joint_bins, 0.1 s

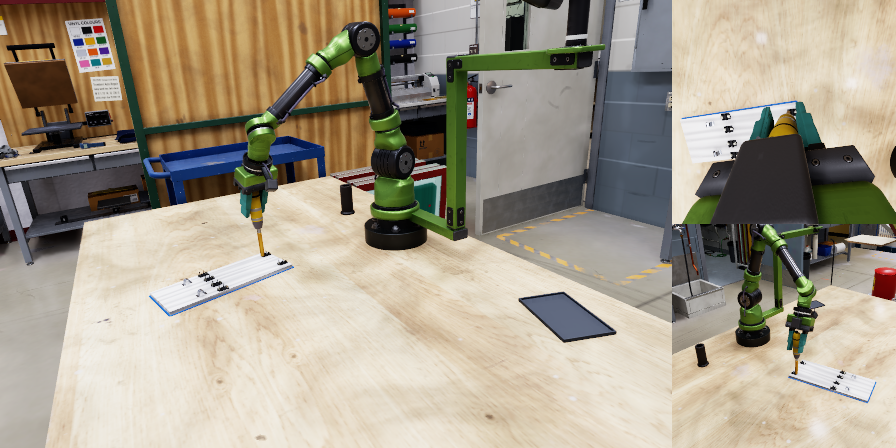R joints -17 11 -21 120 -42 53 76, 360 -98 137, 10 -40 -91, -96 -26 1, 33. Camera 621 1013 473, -38 -86 -33, -90 43 -8

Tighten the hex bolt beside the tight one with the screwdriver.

128 128 128 128 128 128 128 0
